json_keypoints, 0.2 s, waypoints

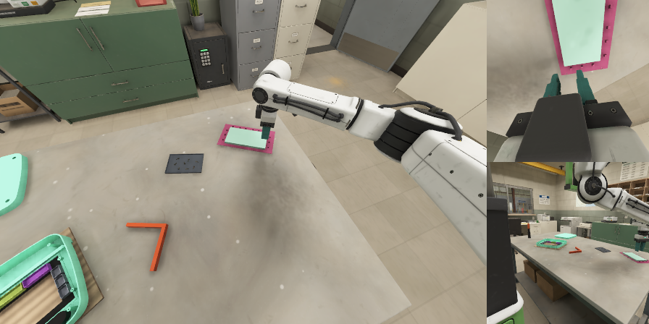R 919 -72 866, 1 1 -100, 87 -50 0, 34. Base. Head -20 56. Camera 509 171 1350, 52 -19 -83, -34 -94 0
{"arm": {"points": [918.8, -73.0, 985.7, 896.2, -59.0, 865.6, 942.6, -85.8, 865.7]}, "base": [0.0, 0.0, 0.000], "head": [-0.347, 0.979]}

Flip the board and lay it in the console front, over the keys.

{"arm": {"points": [917.1, -79.7, 981.2, 894.7, -65.4, 861.2, 940.7, -92.8, 861.3]}, "base": [0.0, -0.1, 0.000]}
